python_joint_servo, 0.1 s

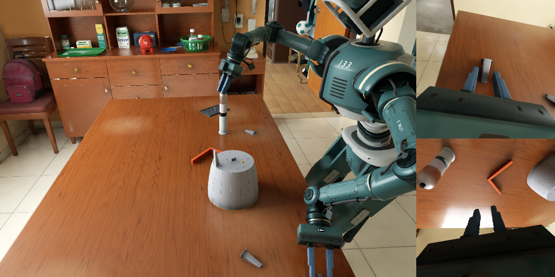R joints 108 52 -99 109 -92 71 -143, 509 -185 270, 39 16 -91, -39 92 0, 25. L joints 64 75 -118 115 -164 96 148, 305 530 19, 18 85 -50, 98 -20 0, 32. Torso joints 370. Base. Camera 593 1052 716, -1 -88 -48, -100 3 -3
right.servo_j([1.893, 0.900, -1.734, 1.910, -1.609, 1.233, -2.503])
right.gripper.move(0.025)
left.servo_j([1.124, 1.302, -2.059, 2.000, -2.868, 1.682, 2.580])
left.gripper.move(0.032)
torso.move(0.370)
base.move(0.000, 0.000, 0.000)

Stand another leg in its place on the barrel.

left.servo_j([1.119, 1.297, -2.060, 1.994, -2.869, 1.680, 2.585])
